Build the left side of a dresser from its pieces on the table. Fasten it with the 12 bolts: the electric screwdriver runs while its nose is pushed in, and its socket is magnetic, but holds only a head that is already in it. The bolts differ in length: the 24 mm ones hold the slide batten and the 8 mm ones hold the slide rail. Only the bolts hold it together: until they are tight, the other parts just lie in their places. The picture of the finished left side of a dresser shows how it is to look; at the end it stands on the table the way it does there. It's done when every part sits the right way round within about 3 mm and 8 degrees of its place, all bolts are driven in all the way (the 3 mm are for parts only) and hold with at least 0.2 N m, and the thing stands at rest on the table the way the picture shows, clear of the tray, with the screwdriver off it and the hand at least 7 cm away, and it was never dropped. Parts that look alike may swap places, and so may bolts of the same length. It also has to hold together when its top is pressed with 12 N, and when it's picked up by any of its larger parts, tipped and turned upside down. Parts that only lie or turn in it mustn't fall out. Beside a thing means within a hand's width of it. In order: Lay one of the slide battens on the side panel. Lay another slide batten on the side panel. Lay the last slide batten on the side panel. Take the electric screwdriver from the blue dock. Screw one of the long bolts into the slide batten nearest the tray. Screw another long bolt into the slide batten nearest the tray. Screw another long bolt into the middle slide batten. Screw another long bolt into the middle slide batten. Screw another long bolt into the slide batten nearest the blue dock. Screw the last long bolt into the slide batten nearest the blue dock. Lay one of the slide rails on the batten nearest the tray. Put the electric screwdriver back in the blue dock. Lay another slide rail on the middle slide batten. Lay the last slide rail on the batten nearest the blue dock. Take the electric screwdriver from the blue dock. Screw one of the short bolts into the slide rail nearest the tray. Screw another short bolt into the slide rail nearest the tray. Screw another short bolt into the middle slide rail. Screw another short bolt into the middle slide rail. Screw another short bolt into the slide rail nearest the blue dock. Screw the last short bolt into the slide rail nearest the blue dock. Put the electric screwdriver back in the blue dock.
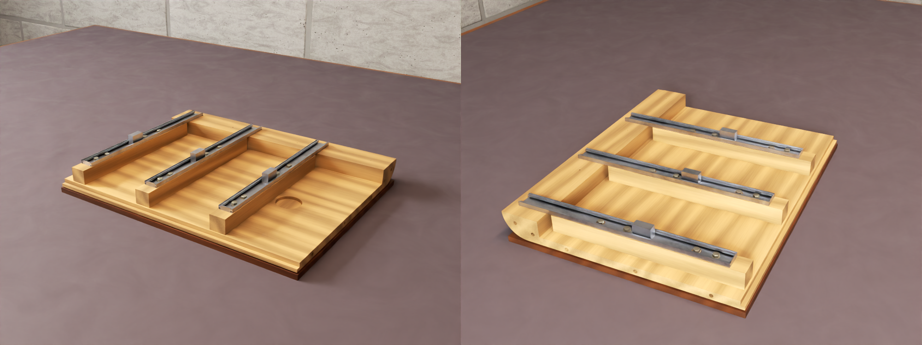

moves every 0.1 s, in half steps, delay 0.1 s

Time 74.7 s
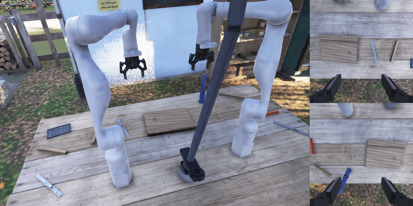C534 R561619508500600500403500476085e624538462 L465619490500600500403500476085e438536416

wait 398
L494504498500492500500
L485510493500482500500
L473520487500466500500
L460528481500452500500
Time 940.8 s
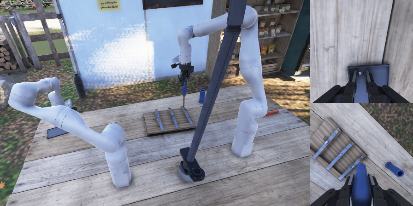C534 R541651526501600500558499582032e599545481 L339705494500600500534500406018e353601421

hold
hold
hold
hold
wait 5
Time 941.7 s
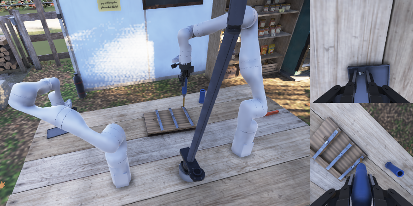C534 R541651526501600500558499582032e599545481 L339705494500600500534500406018e353601421

hold
hold
hold
hold
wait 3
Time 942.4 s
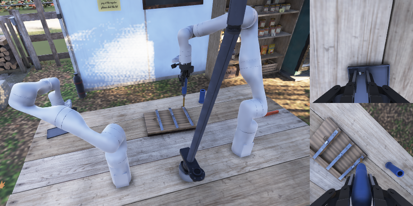C534 R541651526501600500558499582032e599545481 L339705494500600500534500406018e353601421

hold
hold
hold
hold
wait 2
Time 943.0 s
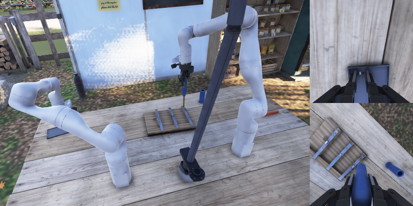C534 R541651526501600500558499582032e599545481 L339705494500600500534500406018e353601421

hold
hold
hold
hold
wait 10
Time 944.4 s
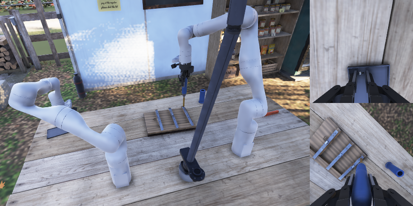C534 R541651526501600500558499582032e599545481 L339705494500600500534500406018e353601421

hold
hold
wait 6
L500500500500500500491
R502500501
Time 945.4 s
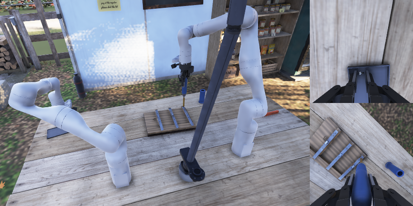C534 R541651526501600500558499582032e599545481 L339705494500600500534500406018e353601421

R502504501
R500504500
R500504500
R498504499
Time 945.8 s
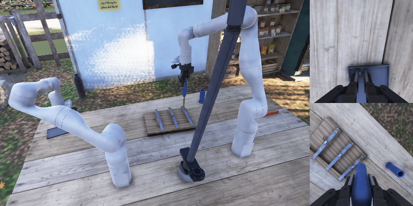C534 R541652526501600500558499582032e599545481 L339705494500600500534500406011e354601421

R500504500 L500498500
R500504500 L497492501
R500502500 L493486502
L491490503
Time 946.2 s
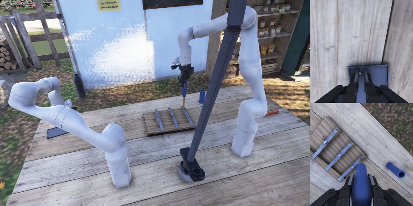C534 R541654526501600500558499582032e599545482 L339703495500600500534500406011e354601421

L491502501
L494512500
L497512501
hold
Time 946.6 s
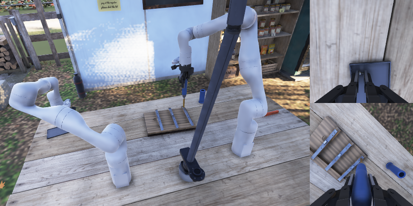C534 R541654526501600500558499582032e599545482 L337705495500600500534500406011e353602421

L500502500500500500507
hold
hold
hold
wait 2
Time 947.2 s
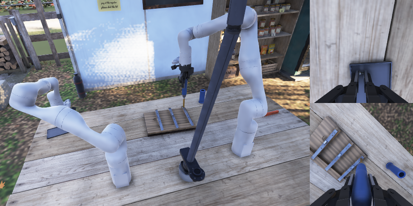C534 R541654526501600500558499582032e599545482 L337705495500600500534500406011e353602421

hold
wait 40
R500500500
hold
R501502498
